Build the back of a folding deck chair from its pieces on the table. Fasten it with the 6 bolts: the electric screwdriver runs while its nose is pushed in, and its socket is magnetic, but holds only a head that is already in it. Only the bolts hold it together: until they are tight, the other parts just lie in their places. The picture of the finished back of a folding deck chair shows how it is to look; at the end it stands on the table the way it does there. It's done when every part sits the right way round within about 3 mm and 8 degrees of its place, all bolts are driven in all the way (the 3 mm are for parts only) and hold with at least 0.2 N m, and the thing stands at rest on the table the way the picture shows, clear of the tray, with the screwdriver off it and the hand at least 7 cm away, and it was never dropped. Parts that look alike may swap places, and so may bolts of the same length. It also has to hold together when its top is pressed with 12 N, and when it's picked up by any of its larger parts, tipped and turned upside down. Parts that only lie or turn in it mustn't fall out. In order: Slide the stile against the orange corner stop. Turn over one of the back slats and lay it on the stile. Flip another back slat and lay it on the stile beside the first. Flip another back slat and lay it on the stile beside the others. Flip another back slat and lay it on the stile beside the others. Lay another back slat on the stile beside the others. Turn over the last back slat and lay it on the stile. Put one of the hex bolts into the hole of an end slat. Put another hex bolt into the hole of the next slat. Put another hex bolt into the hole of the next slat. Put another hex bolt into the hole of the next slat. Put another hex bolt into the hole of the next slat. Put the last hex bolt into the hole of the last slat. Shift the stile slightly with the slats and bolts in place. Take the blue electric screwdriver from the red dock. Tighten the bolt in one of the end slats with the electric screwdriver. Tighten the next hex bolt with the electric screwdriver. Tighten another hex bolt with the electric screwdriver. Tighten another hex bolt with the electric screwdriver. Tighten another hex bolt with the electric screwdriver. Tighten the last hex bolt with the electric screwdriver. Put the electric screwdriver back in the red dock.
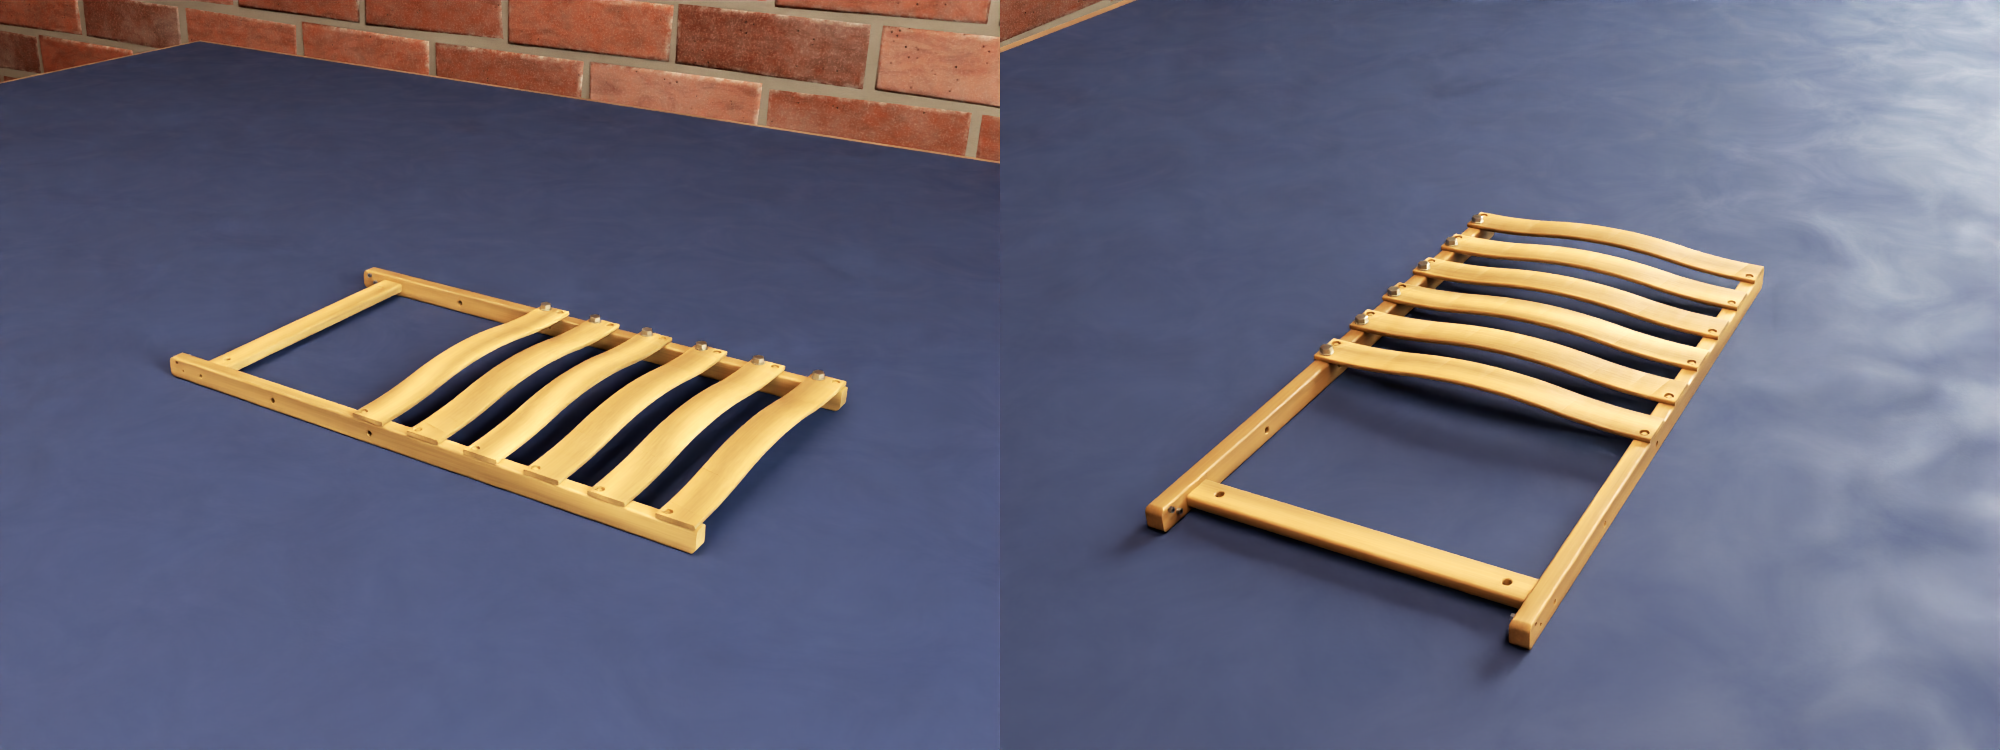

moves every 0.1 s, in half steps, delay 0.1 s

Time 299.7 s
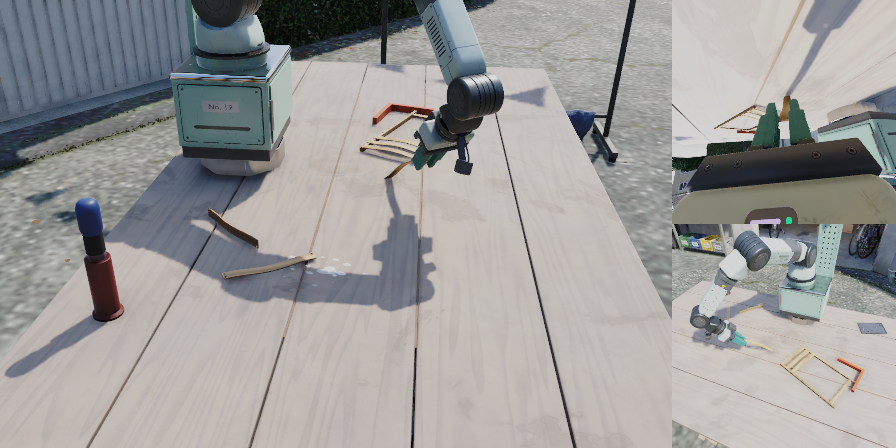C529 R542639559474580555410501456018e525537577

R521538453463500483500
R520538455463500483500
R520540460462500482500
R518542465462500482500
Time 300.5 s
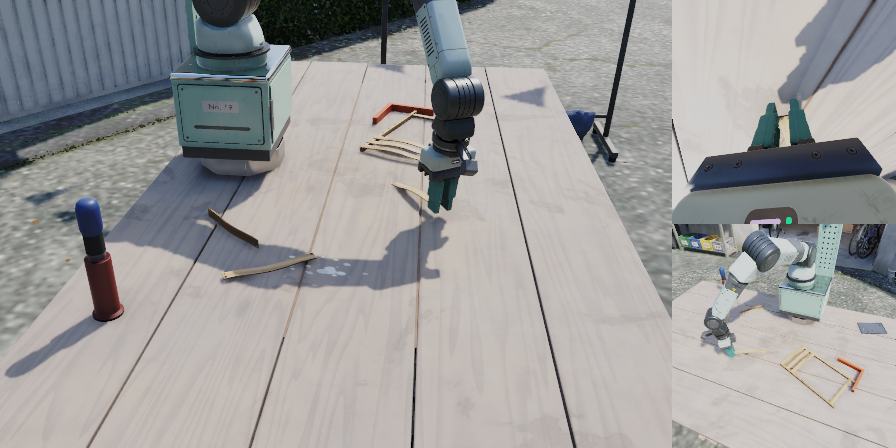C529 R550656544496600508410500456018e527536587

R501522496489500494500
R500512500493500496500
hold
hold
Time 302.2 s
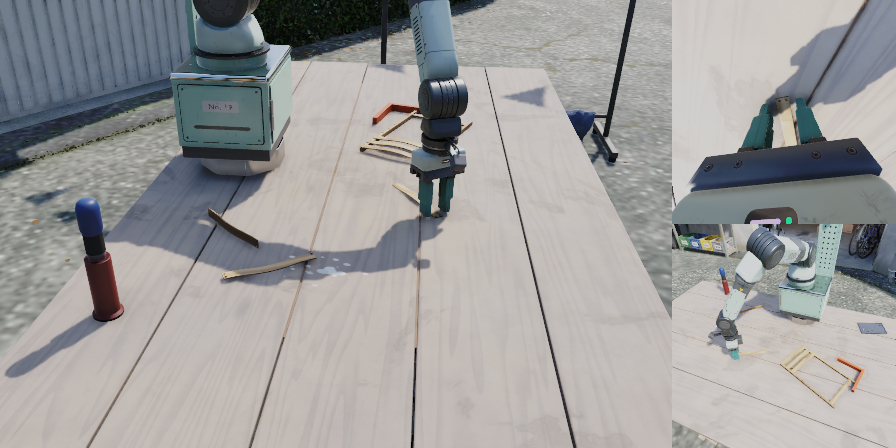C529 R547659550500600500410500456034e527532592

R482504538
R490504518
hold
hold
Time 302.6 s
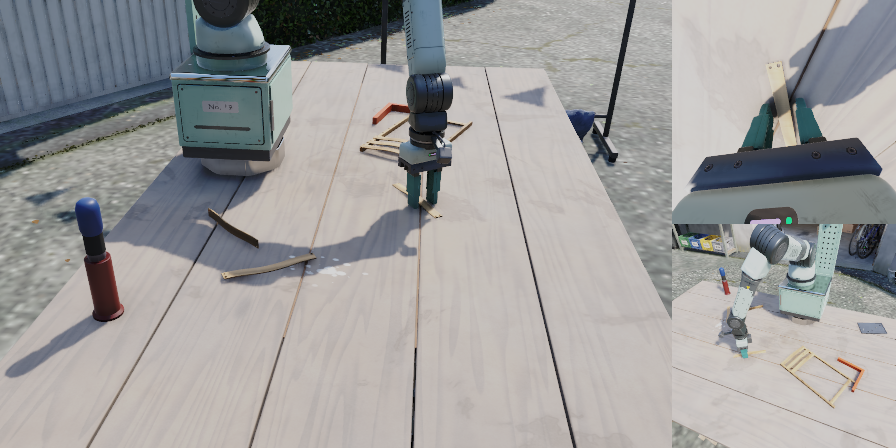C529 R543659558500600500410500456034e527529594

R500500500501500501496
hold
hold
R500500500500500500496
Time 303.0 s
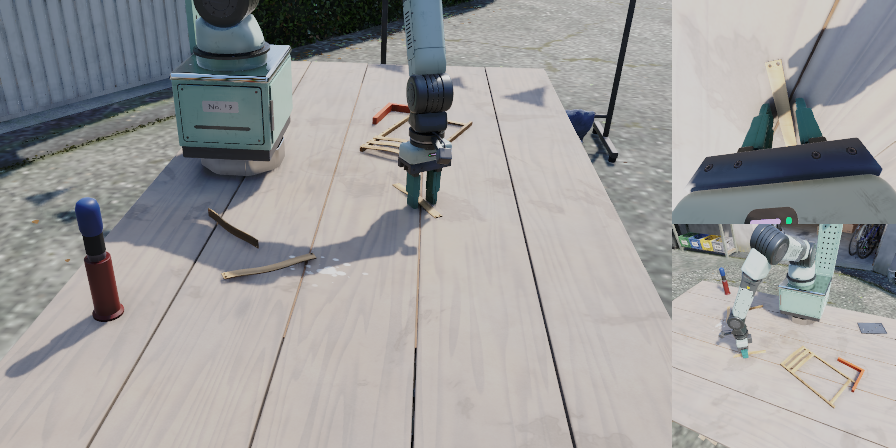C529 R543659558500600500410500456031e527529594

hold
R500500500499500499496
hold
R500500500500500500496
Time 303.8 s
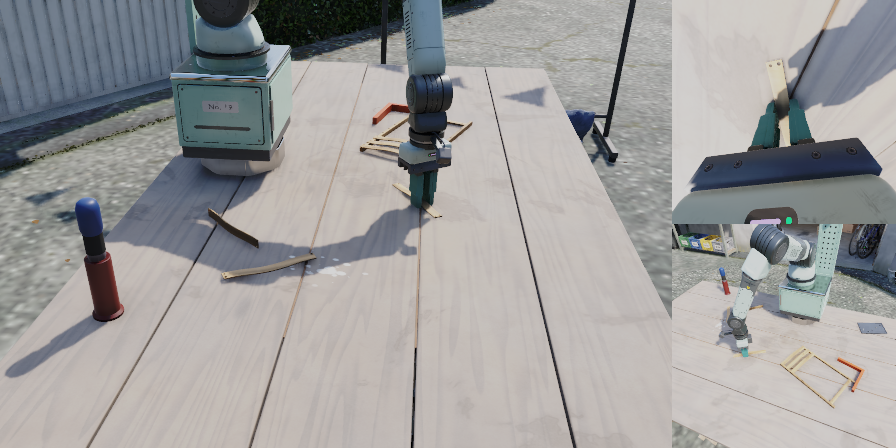C529 R543659558500600500410500456018e527529594

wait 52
R500498500
R500484506500496500500
R501464516499492501500
R504454541496488501500
R506454571496484501500
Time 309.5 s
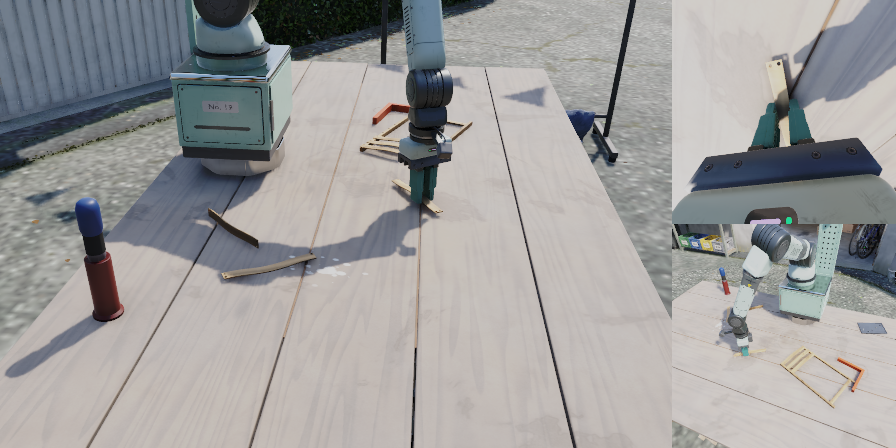C529 R543656560500600500411500454018e526526597

R507464595496480501500e483460576
R509476605497478503500
R509488610499480501500
R508492609499480501500
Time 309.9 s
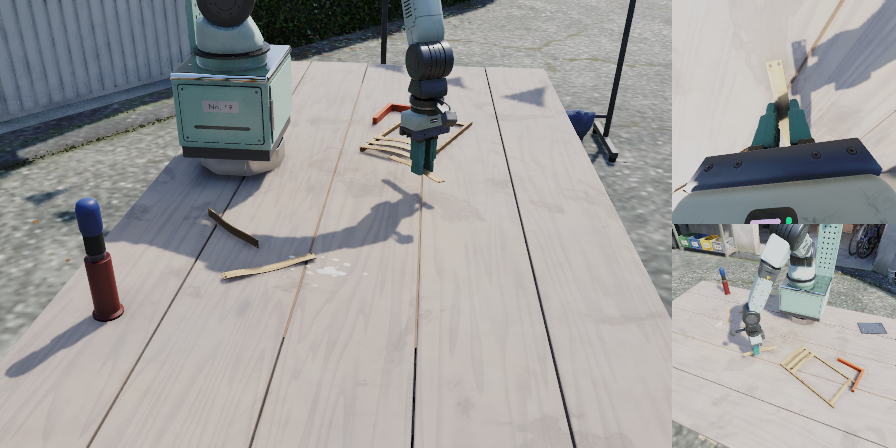C529 R544648577499600496418497442018e523518612

R506494605499480501500
R508496609501480501500
R509498610501480501500
R510500612501480501500
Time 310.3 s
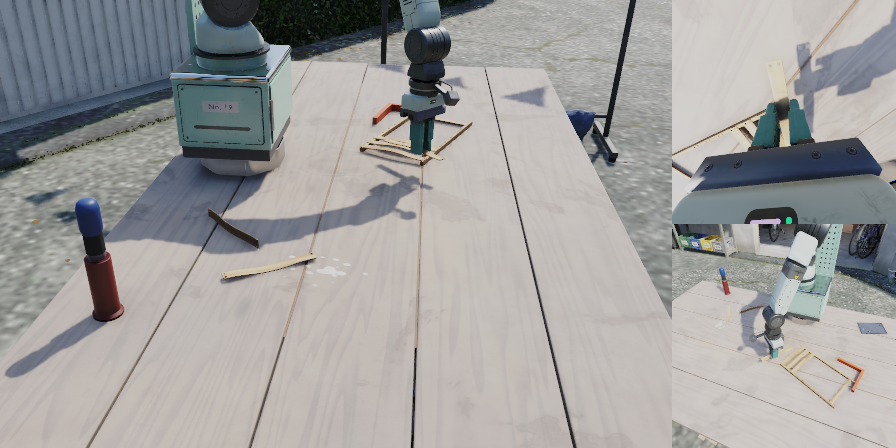C529 R546647600499600496427496431018e519516629

R509502613503480500500
R508506609504480499500
R507514600504480499500e486510545
R506522585506480500500
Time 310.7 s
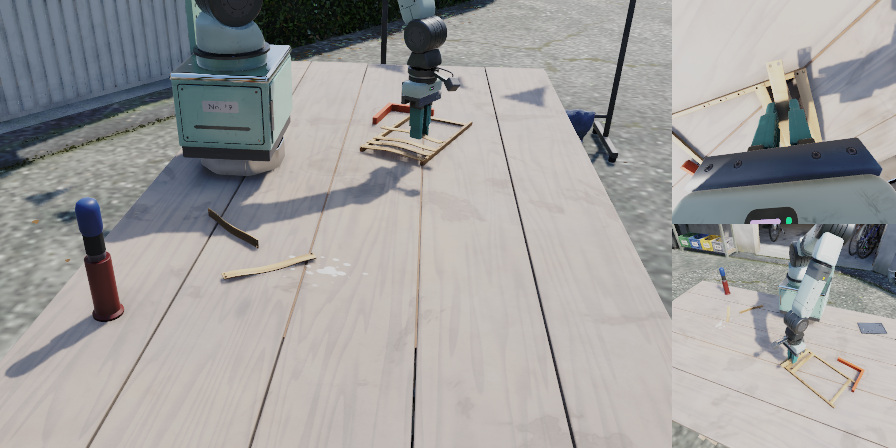C529 R548647624500600497438498421018e514517645

R507526555504484499500
R507530530503490500500
R506522514503494500500
hold
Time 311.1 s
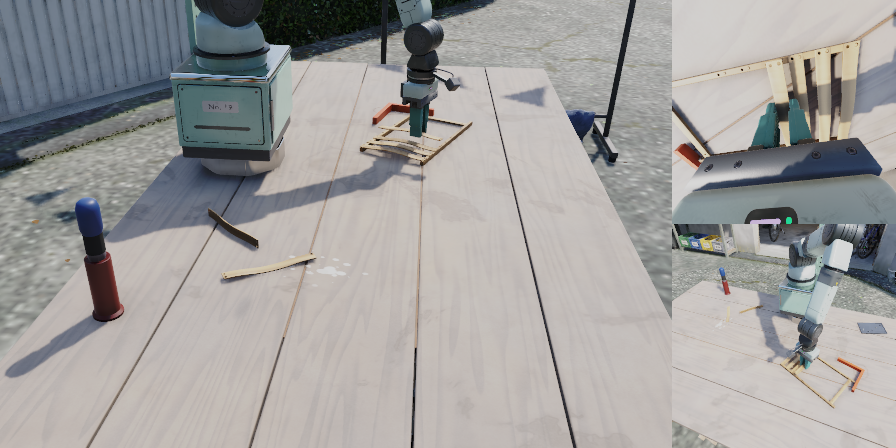C529 R549653637500600500448500415018e514521650

hold
R500500500
hold
hold
hold
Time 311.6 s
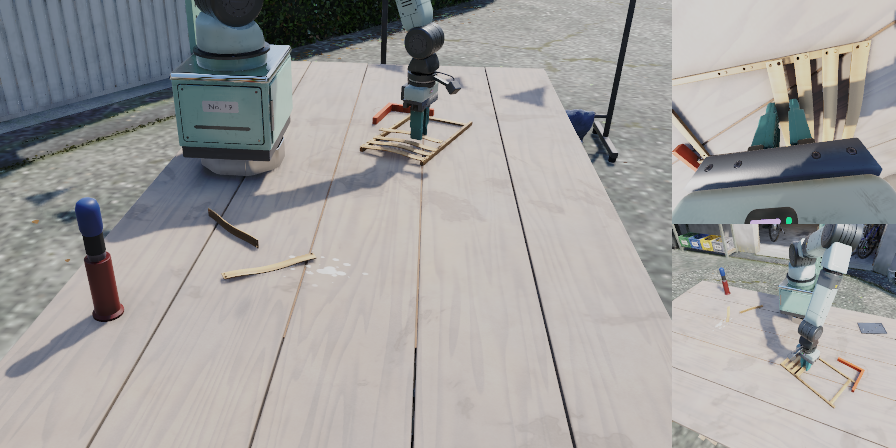C529 R549654637500600500449500414018e515522649

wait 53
R501502501
R501508501
R501514501
R500514500
R500508497
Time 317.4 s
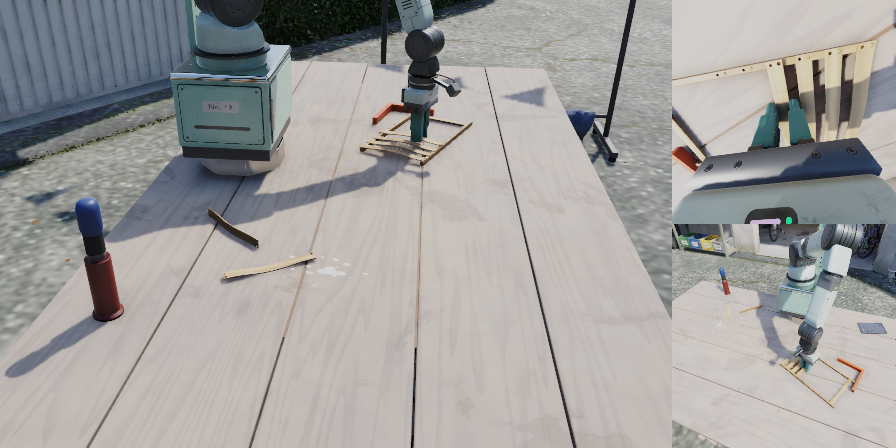C529 R549656637500600500449500414018e516524649

R500504497
R501504499
hold
R501502501
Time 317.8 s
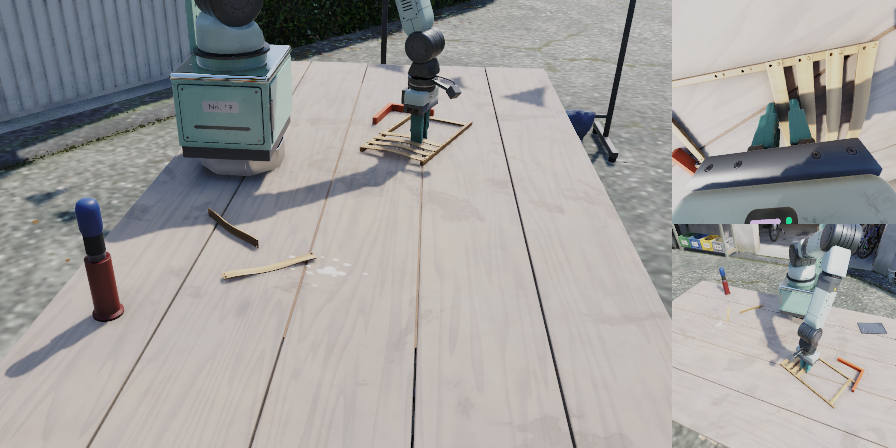C529 R550657637500600501449500414018e516524649

hold
R500502503
R499502501
R497502500
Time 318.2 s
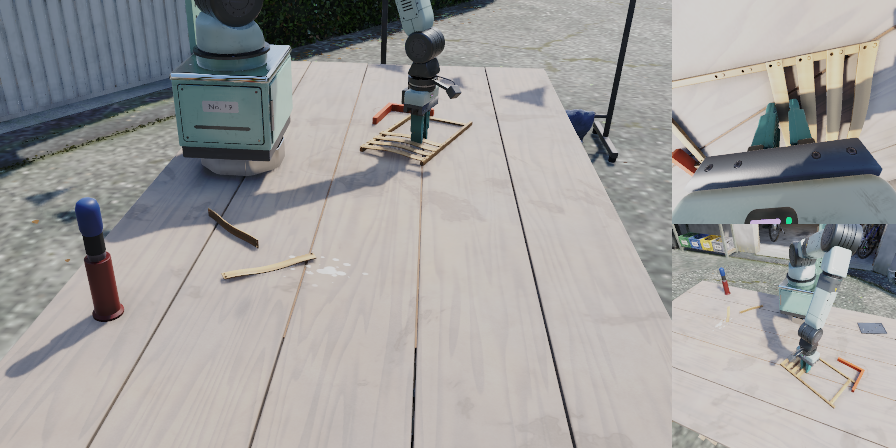C529 R550657638500600500449500414018e516524649

hold
R499502499
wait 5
Re487516535
hold
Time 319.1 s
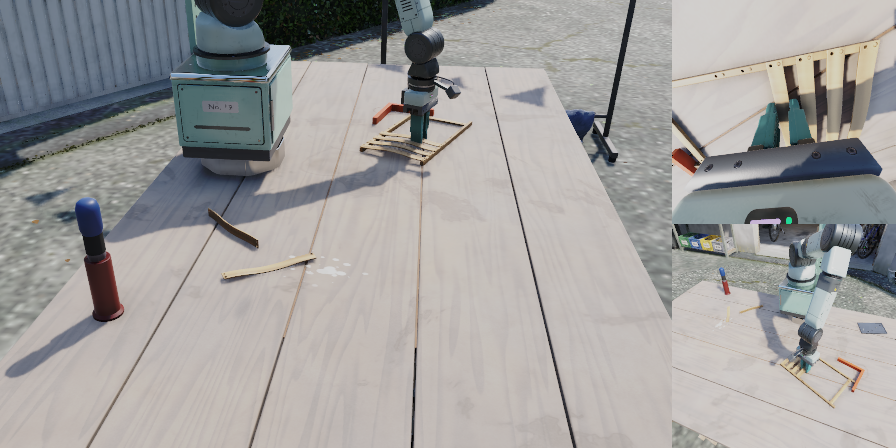C529 R549657637500600501449501414018e516524649

R500502500
hold
hold
hold
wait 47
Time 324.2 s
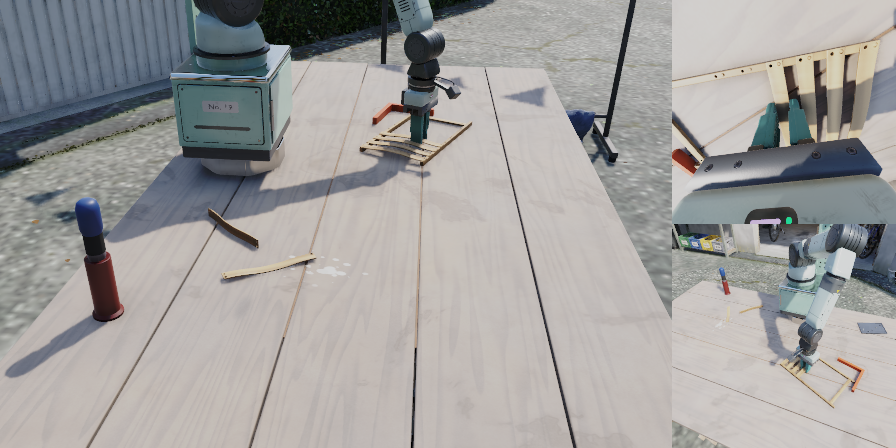C529 R549657637500600500449500414018e515526653

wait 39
R500502500500500500515
R500502500500500500505
hold
hold
hold
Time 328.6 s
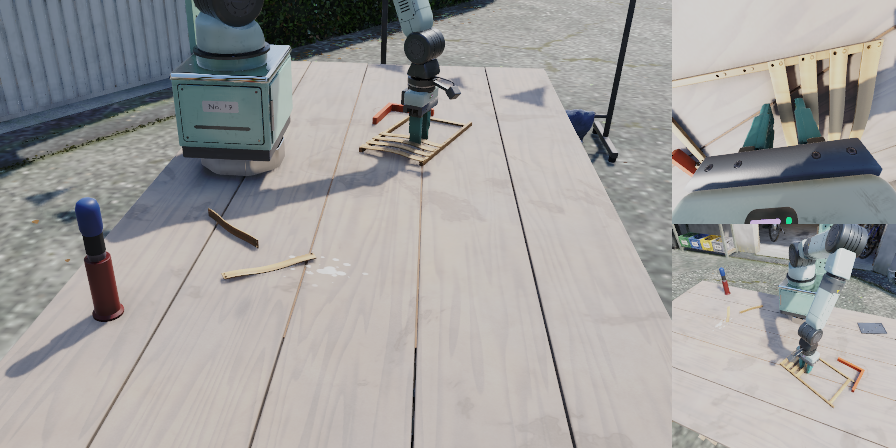C529 R549657637500600500449500414031e515526653

hold
hold
R499488499
R496470496500502503500
R484462476503504506500
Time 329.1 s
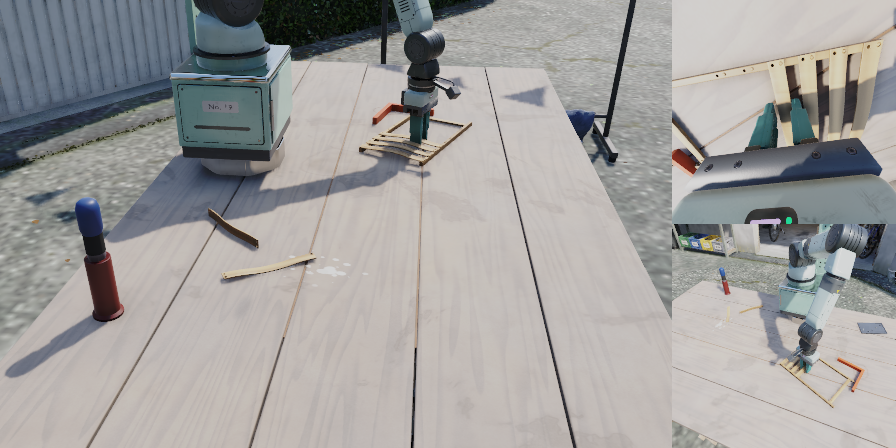C529 R549656637500600500449500414023e514526653

R466464446504506507540
R449470421504508510540
R439474411504508510540
R436478408503506508540
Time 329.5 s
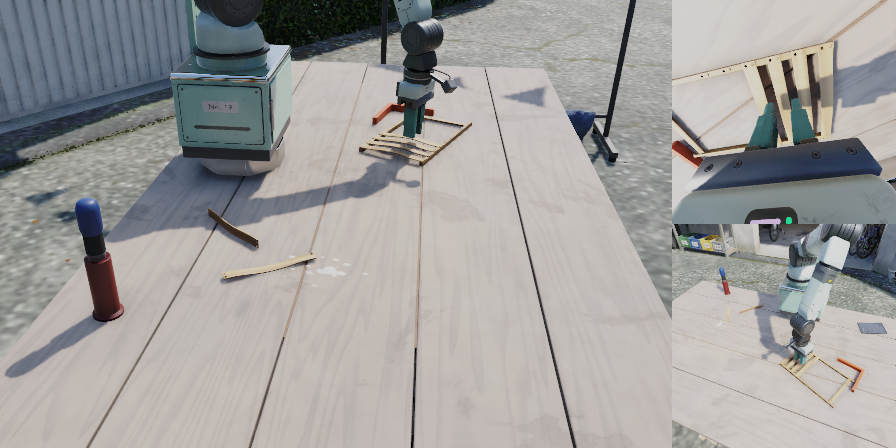C529 R543649628495600503445500416026e514518646

R436478408503506506529
R436482411503506506500
R436484411501506507500
R436486414500504506500e500480421
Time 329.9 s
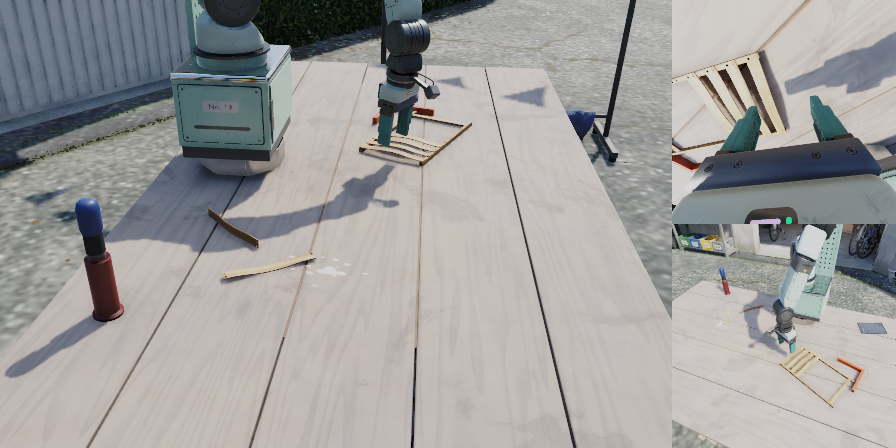C529 R529644608491599506441499419070e515511630

R433486411501506504500
R432488410501506504500
R432488410500506503500
R433490411499506501500
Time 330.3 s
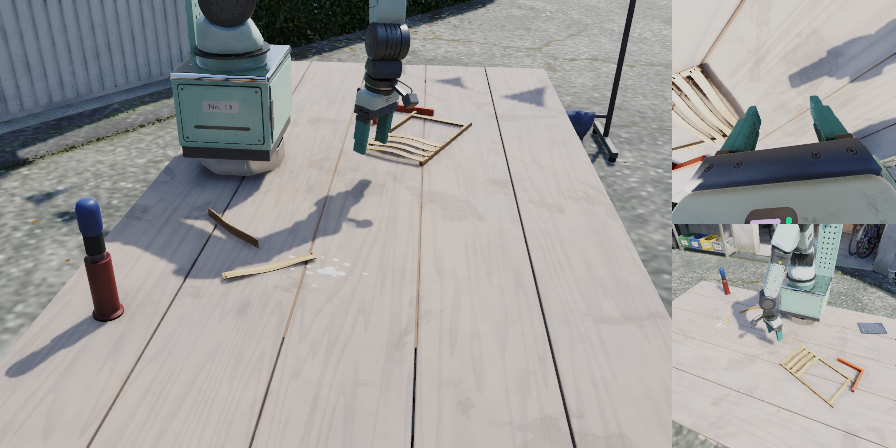C529 R516642590488599507438498421070e515507612

R433490411499506501500
R432492415499504501500
R425496414499504501500
R426498418497506500500
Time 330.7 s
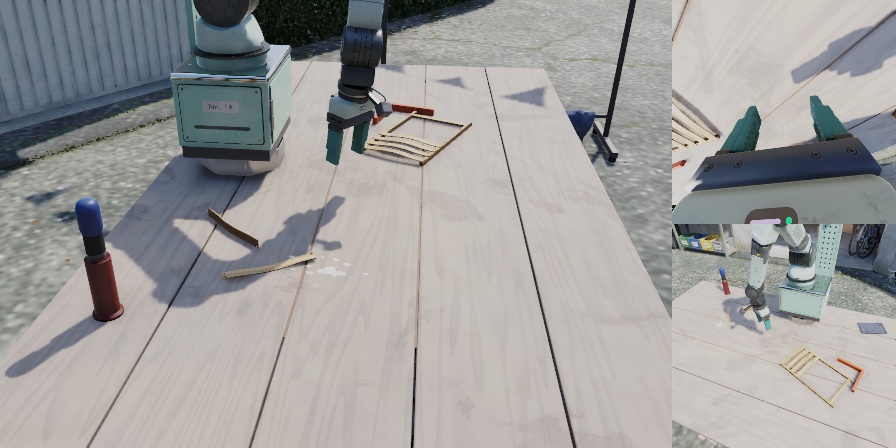C529 R501639571487599507435497424070e511504594

R429496415497506500500
R430494417499506499500
R425496414497506497500
R422500414496506496500
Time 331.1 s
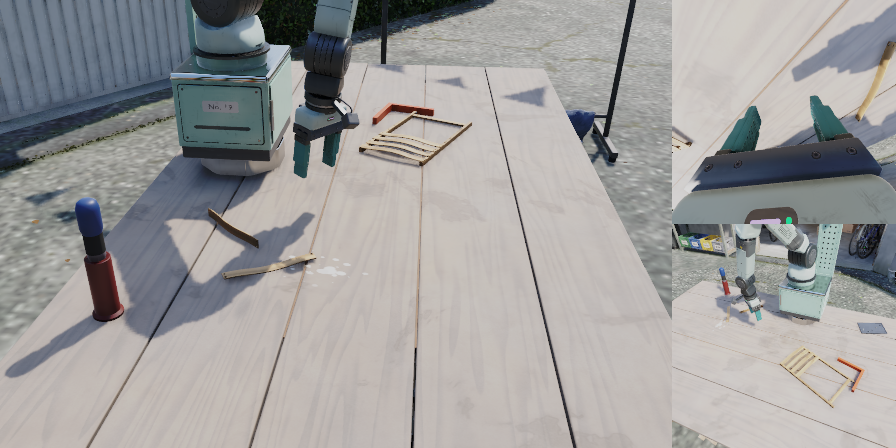C529 R486639553488599507432497427070e504504576

R422504414496506496500
R423506415494506494500
R428506417494506494500
R430508423494508492500
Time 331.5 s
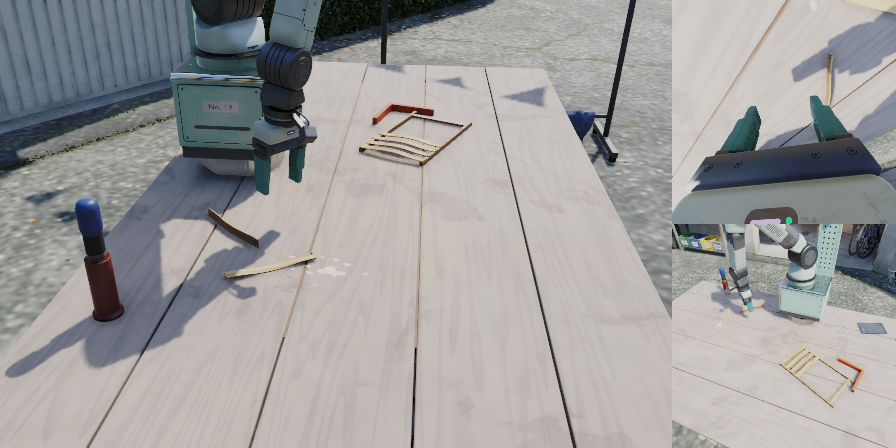C529 R470639535492600505429498430070e491505559

R438516438494506492500
R452522458494506492500
R473522479496504493500
R487516490
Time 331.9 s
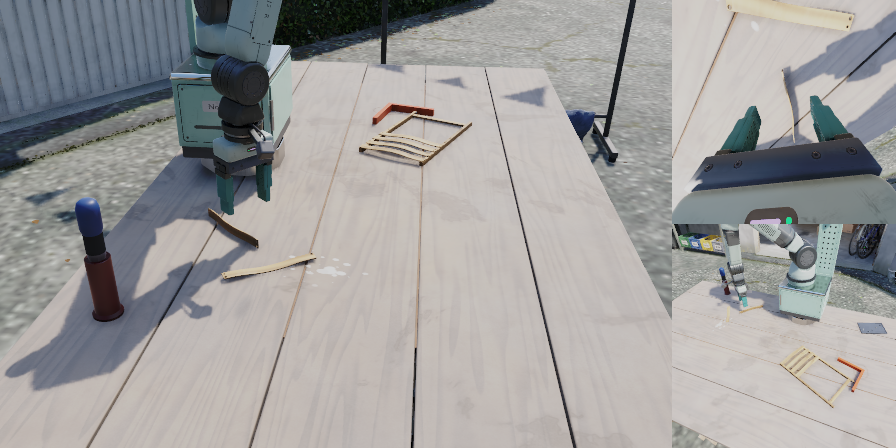C529 R457642522498600501426499433070e476508546

hold
hold
hold
hold
hold
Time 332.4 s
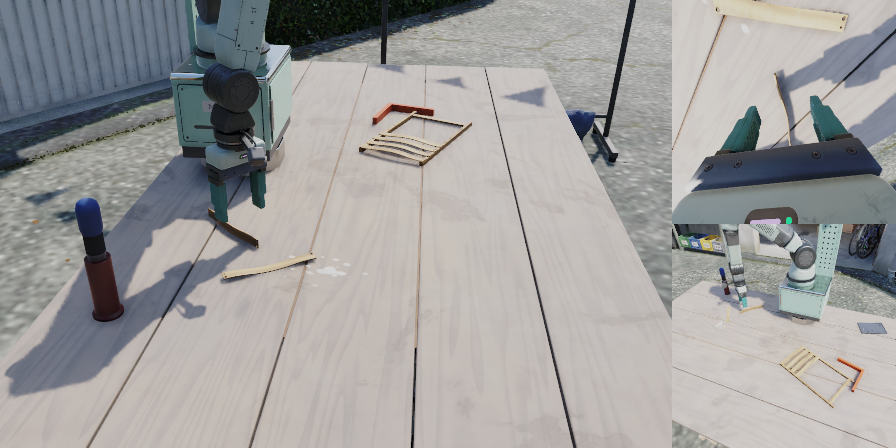C529 R456644521500600500425500434070e472509543

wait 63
R497504503500500500460
R486514514500500500460
R477526526500502500460
R473530530500502500460
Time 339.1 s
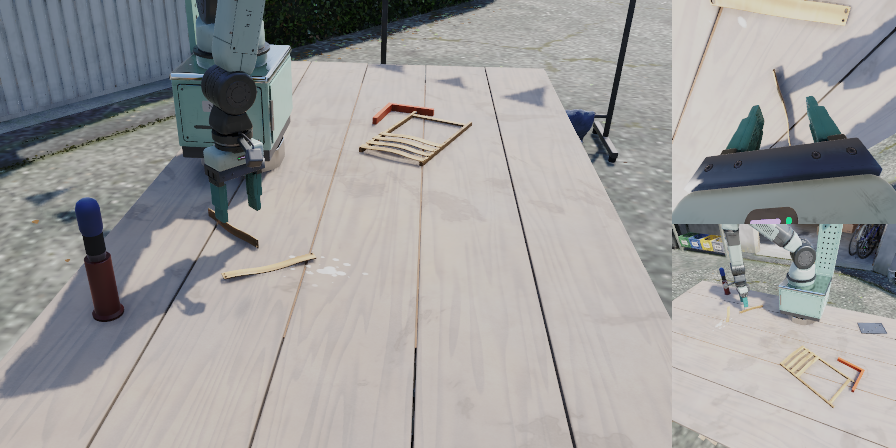C529 R454646523500600500425500434053e469509541

R472532531500500500466e350516464
R477530526e346526468
R490526513
R497526511
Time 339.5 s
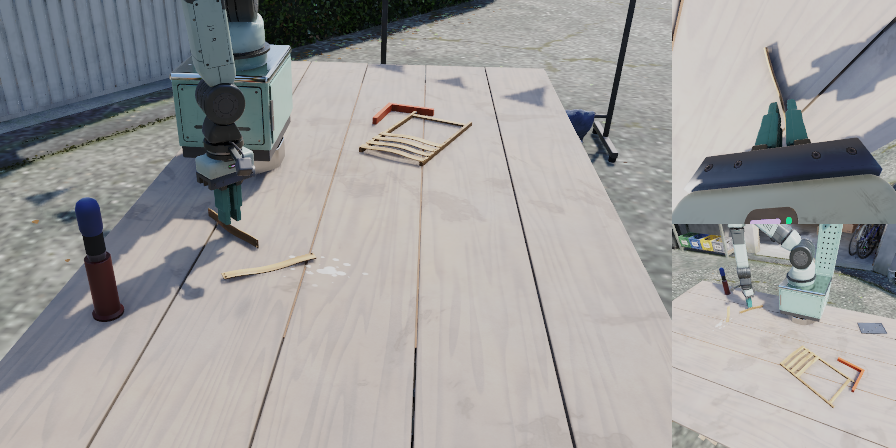C529 R449653528500600500425500434012e443512534

R504522510
R509514511
R510506510
R510502510
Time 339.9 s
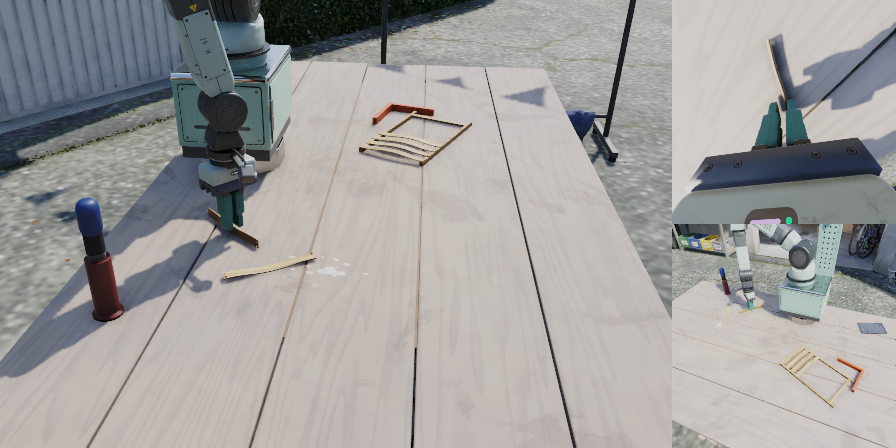C529 R450657531500600500425500434012e433518531

R511502508
R509504508
R509502508
R509500508
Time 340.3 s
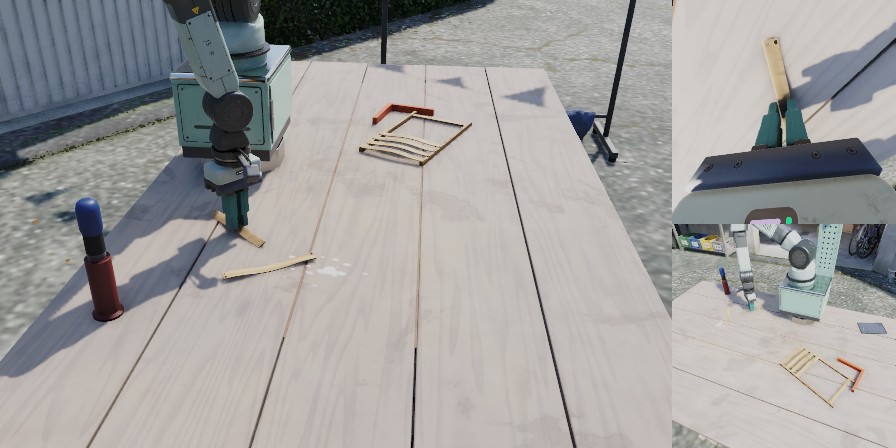C529 R452657532500600500425500434012e432519531

R509496506
R507486501
R507474493
R507468487500500500540
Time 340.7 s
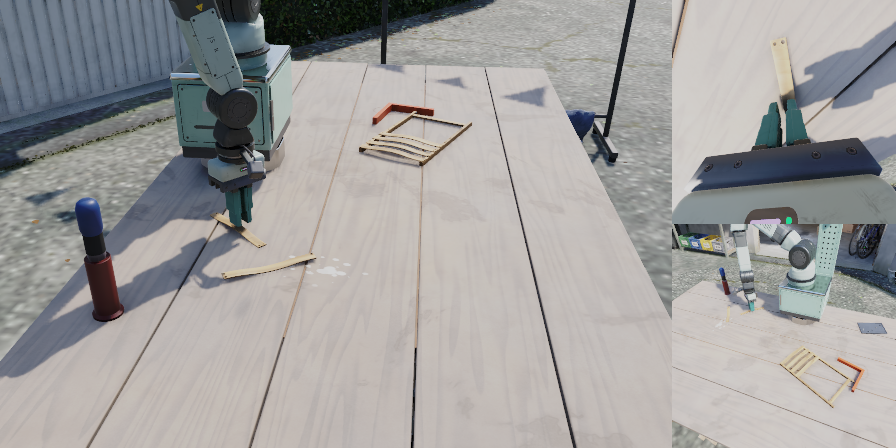C529 R453655533500600500425500434012e433518531

R508468483500500500540
R508472483500500500540
R510478482500500500540e612472526
R511476480500500500530
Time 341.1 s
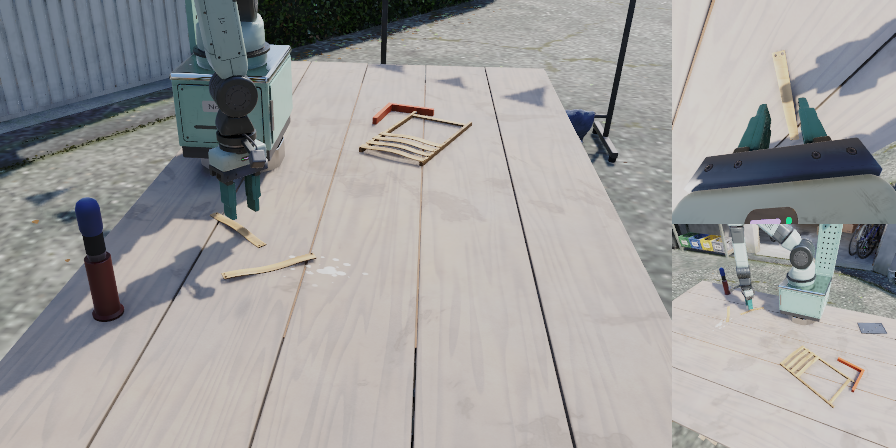C529 R455649530500600500425500434047e445510536

R511474477
R508478483
R503488492
hold
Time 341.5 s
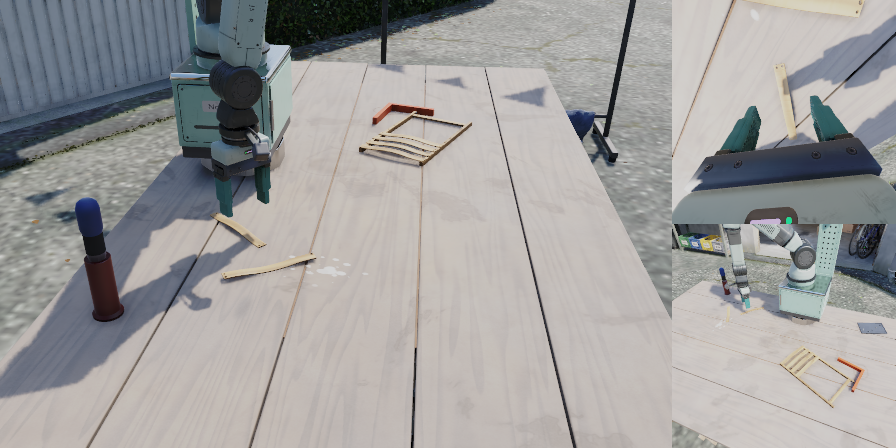C529 R457644526500600500425500434070e469507543

hold
hold
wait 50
R500504500500500500496
R497520503
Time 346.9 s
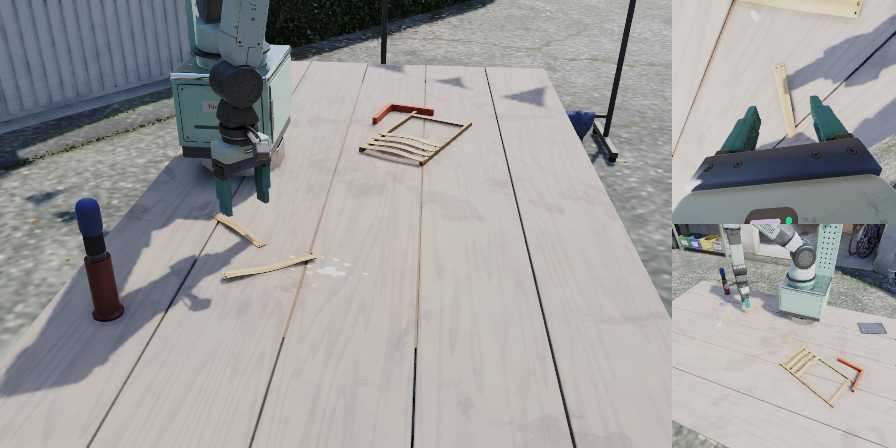C529 R457644526500600500425500434070e470507544

R494538509
R490544513500500500496e368530448
R490540510e353538453
R493536504499500499496
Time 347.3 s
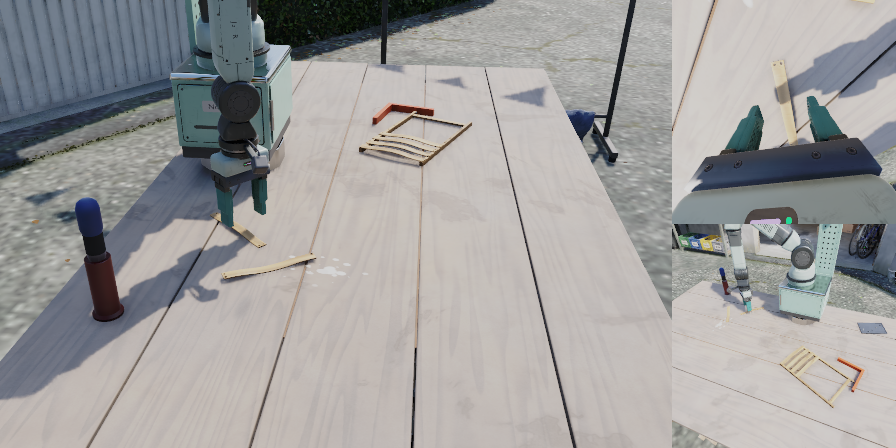C529 R456652528500600500425500434062e455511536

R497536503
R499534501500500500496
R500522500
R500508500500500500496
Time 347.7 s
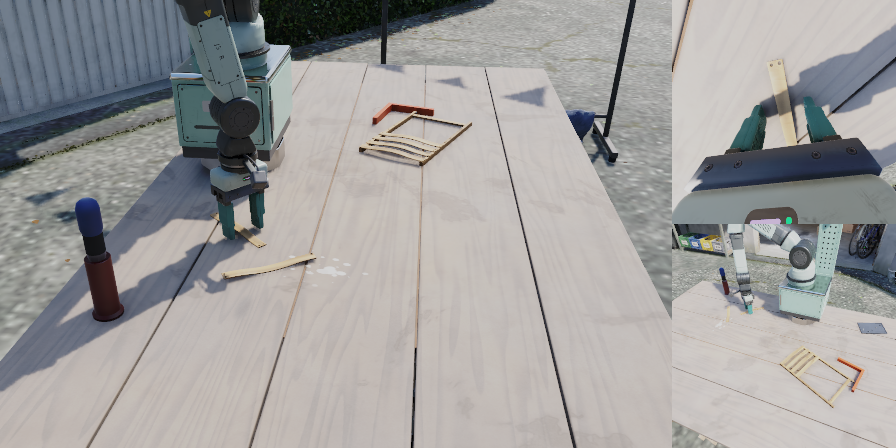C529 R455659528500600500425500434054e439520530

R500500500
R500500500500500500496
hold
R500500500500500500496
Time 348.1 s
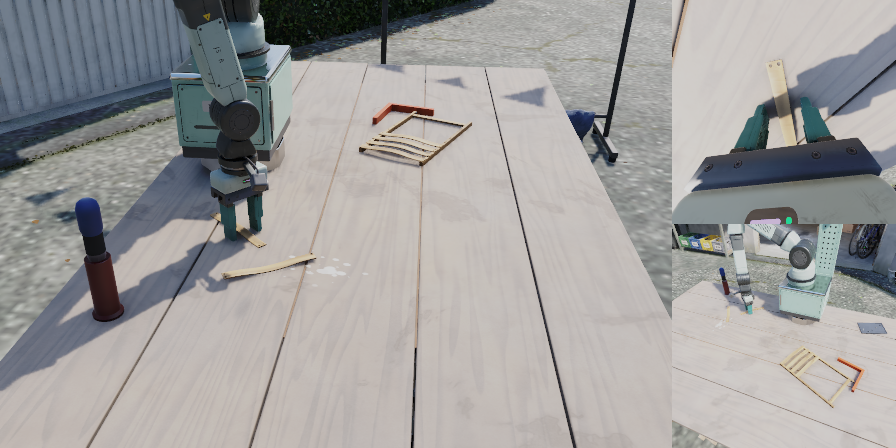C529 R455659528500600500425500434046e438521529

hold
R500500500500500500496
hold
R500500500500500500496
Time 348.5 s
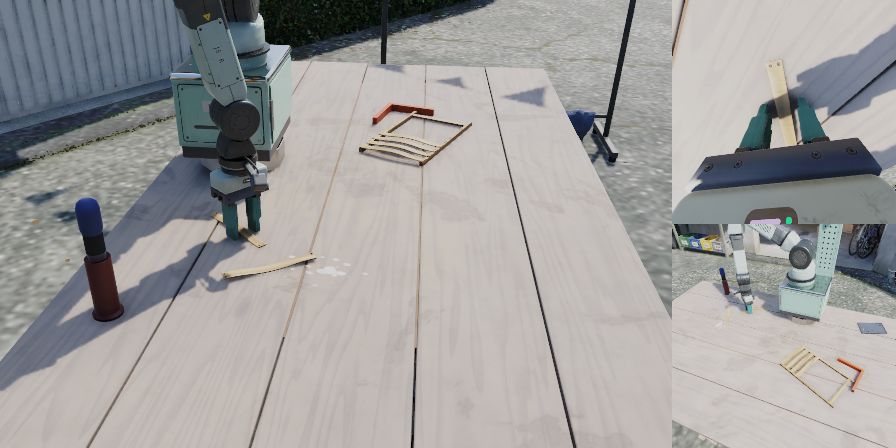C529 R455659528500600500425500434038e438521529

hold
R500500500500500500496
hold
R500500500500500500496
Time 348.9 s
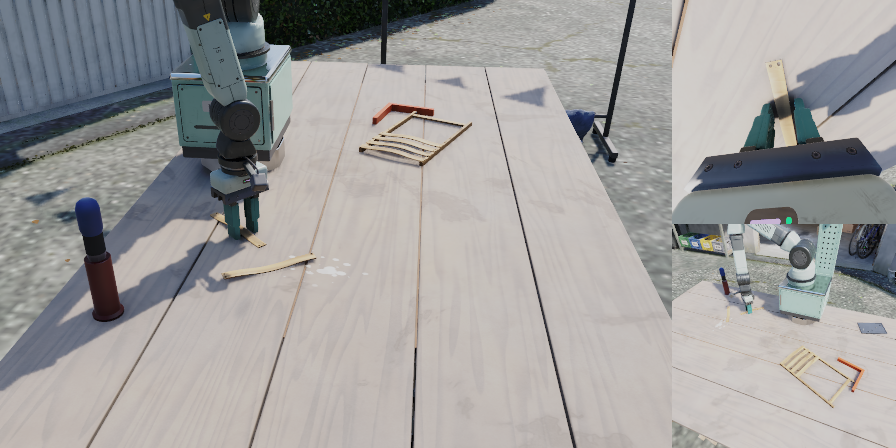C529 R455659528500600500425500434030e438521529

hold
R500500500500500500496
hold
R500500500500500500496
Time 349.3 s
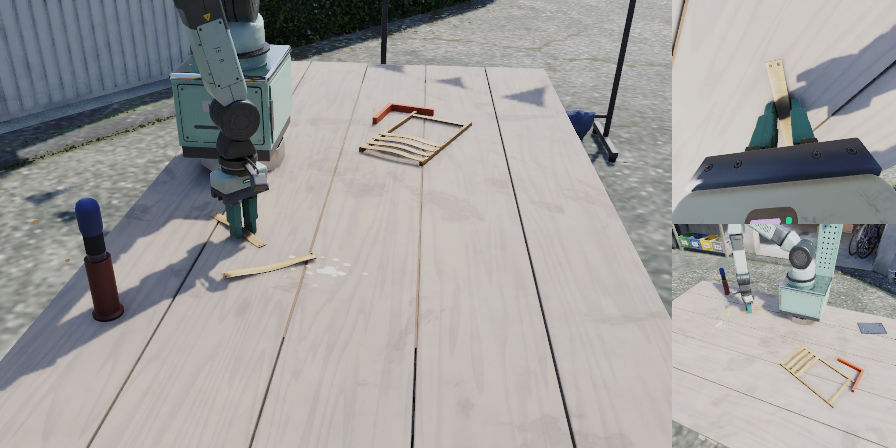C529 R455659528500600500425500434022e438521529

hold
R500500500500500500496
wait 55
R504486501497500503500e507486507
R511462503497498508500e538462521
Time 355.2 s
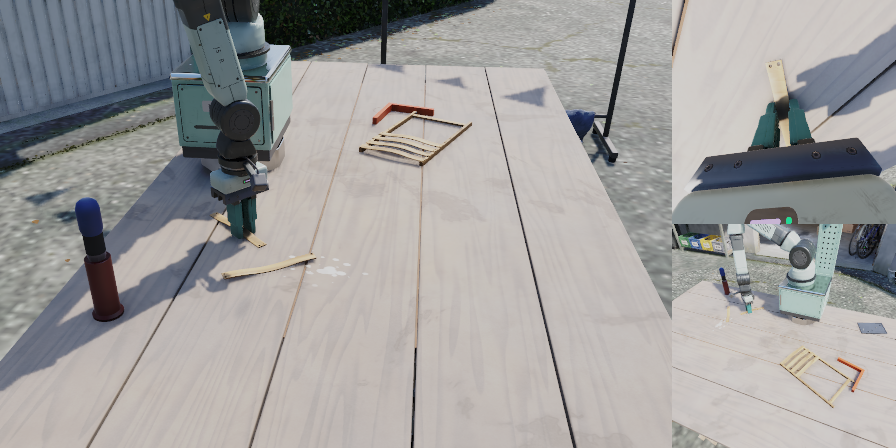C529 R455659528500600500425500434018e438521529

R531446514496496513500
R555442529494494517500
R571448542494492517500
R579456551496492516500
